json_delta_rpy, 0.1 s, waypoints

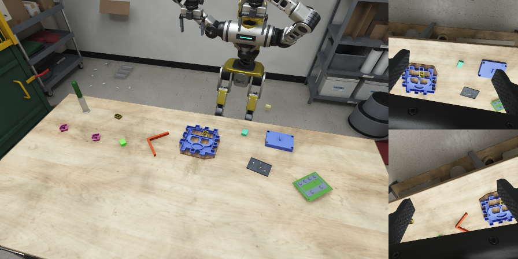R 289 -281 466, 0 0 -100, 5 100 0, 110. L 277 37 506, 0 0 -100, 5 100 0, 110. Base. Camera 1506 146 983, -67 -23 -71, -32 95 0

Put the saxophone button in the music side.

{"right": {"position": {"x": -14.6, "y": -13.7, "z": -0.1}, "rotation": {"roll": 0.0, "pitch": 0.0, "yaw": -1.5}}, "left": {"position": {"x": 1.1, "y": -13.7, "z": 0.5}, "rotation": {"roll": 0.0, "pitch": 0.0, "yaw": -2.8}}, "base": {"forward": 0.0, "left": 0.0, "turn_left": -9.8}}
